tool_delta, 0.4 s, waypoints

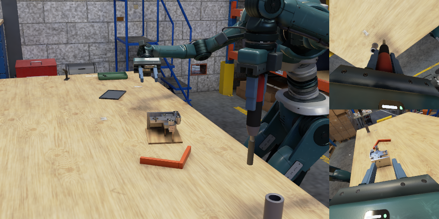R -57 338 1433, 12 37 -92, -99 0 -13, 45. L 200 235 780, 0 100 1, 62 -1 79, 31. Base. Camera 1267, 0 31 95, 100 -1 0

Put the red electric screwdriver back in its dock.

R500500500 L426456501500500500469
